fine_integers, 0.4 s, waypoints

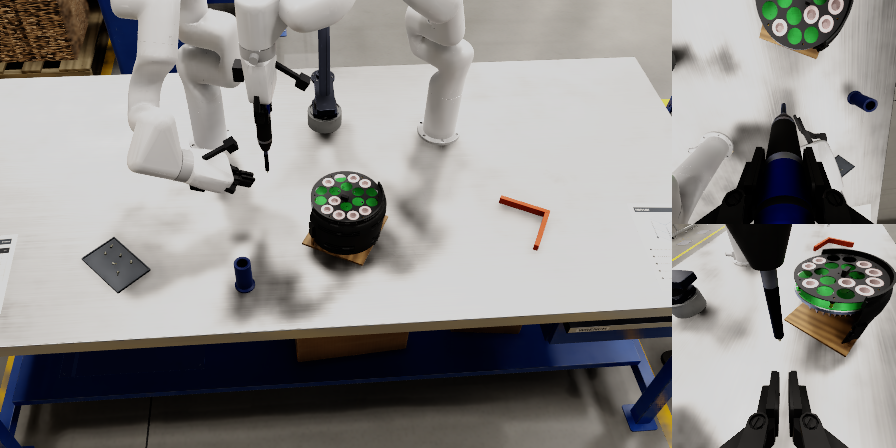R 366 -224 147, -22 82 -54, 97 22 -6, 8. L 348 -164 344, 1 0 -100, 98 -17 1, 34. Camera 1558 -116 1337, -65 7 -75, 8 100 2
36576,-22430,14716,-14165,-17138,-7071,801,34750,-16418,34448,24072,20176,123,3433

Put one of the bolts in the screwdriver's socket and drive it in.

38918,-29978,12916,-18342,-14943,-3494,900,34753,-13934,34851,25745,17998,127,0
